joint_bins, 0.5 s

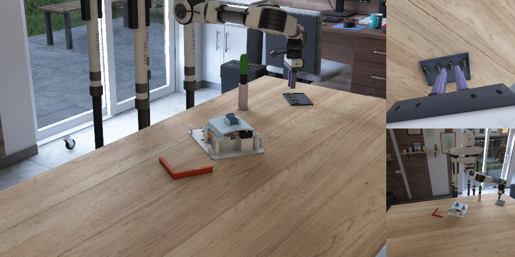R joints 4 92 -108 113 84 -72 -116, 519 345 63, 0 0 -100, -71 70 0, 20. Torso joints 680. Base. Camera 1583 -1710 779, -57 73 -37, 79 61 0

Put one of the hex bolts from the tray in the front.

127 125 124 126 124 130 127 47 135 128 128 128
